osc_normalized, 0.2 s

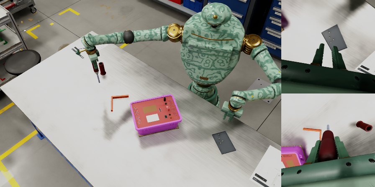R 362 -719 311, 0 0 -100, -75 -66 1, 35. L 479 188 204, -2 -10 -99, 14 98 -11, 21. Base. Camera 1463 47 1521, -60 -24 -76, -31 95 -6

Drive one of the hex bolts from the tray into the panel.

[0.000, 0.000, 0.000, 0.000, 0.000, 0.000, 0.59, 0.129, 0.000, -0.078, -0.062, -0.046, -0.432, 0.79, 0.000, 0.000, 0.000]
